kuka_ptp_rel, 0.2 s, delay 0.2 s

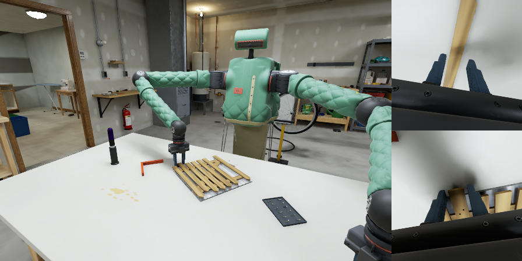R joints 95 49 -124 119 -103 62 14, 628 -223 25, 1 0 -100, -85 52 0, 38. L joints 80 44 -94 54 -90 76 150, 972 540 55, 0 0 -100, 65 76 0, 38. Torso joints 673. Base. Camera 1445 339 539, -83 -46 -31, -48 87 0

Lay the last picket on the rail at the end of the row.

R: PTP_REL {A1 0.04, A2 1.06, A3 -0.21, A4 0.55, A5 -0.38, A6 0.05, A7 -0.42}
